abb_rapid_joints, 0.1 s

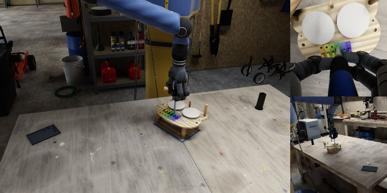R joints 81 -1 -110 95 -72 -14 143, 599 202 188, 6 -2 -100, 74 67 3, 10, tips 0 -18 157, 15 15 159, -15 13 159. Torso joints 948. Base. Camera 1640 345 793, -83 -24 -50, -28 96 0
MoveAbsJ [80.9,-1.1,-110.3,94.5,-72.1,-14.3,143.4], vmax, fine, tool0;
g_MoveTo 10.0;
Set_thumb [0.0,-18.4,156.7];
Set_index [15.2,14.8,158.7];
Set_middle [-15.2,13.5,159.1];
Set_torso [947.6];
Set_base [0.0,0.0,0.0];

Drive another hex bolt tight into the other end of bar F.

MoveAbsJ [80.8,-1.0,-110.5,94.7,-71.9,-14.7,143.6], vmax, fine, tool0;
g_MoveTo 0.5;
Set_thumb [0.0,-3.4,146.9];
Set_index [15.2,1.4,152.2];
Set_middle [-15.2,3.5,153.7];
